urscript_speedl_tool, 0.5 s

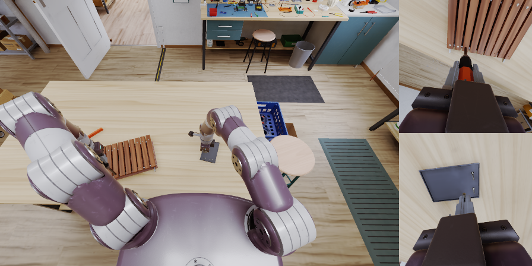R 36 892 469, -1 100 0, -18 0 -98, 2. L -467 743 333, 0 100 -1, 95 0 31, 31. Base. Camera 1714, 0 83 55, 100 0 0

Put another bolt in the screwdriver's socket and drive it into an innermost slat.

speedl(in_tool([-0.001, 0.000, -0.006, 0.00, 0.00, 0.00]), a=5) # right
rq_move(254) # right
speedl(in_tool([0.000, 0.000, 0.004, 0.00, 0.00, 0.00]), a=5) # left
rq_move(255) # left
set_base([0.000, 0.000, 0.000])
